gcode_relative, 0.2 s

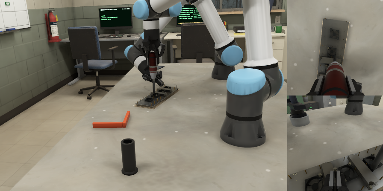R 415 -79 61, -67 56 -49, 64 77 0, 2. L 432 17 198, 0 -1 -100, 98 -17 0, 36. Camera 209 1367 463, 19 -93 -31, -98 -18 -5

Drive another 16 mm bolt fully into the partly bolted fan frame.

T1 G91 G1 X0.1 Y-0.6 Z-6.4 A0.0 B0.0 C0.0 S1.0
T2 G91 G1 X0.7 Y-0.2 Z-0.2 A0.0 B0.0 C0.0 S26.7
